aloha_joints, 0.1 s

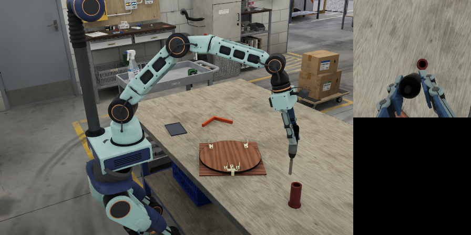R joints 33 40 -16 66 7 58 13, 521 -470 1036, 16 -25 -95, -86 -51 -1, 30. Torso joints 331. Base. Camera -314 -1274 1635, 38 83 -41, 90 -44 -6
[0.571, 0.695, -0.278, 1.161, 0.120, 1.014, 0.229, 0.22, 0.331, 0.000, 0.000, 0.000]

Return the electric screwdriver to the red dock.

[0.629, 0.752, -0.279, 1.065, 0.140, 1.044, 0.215, 0.11, 0.331, 0.000, 0.000, 0.000]
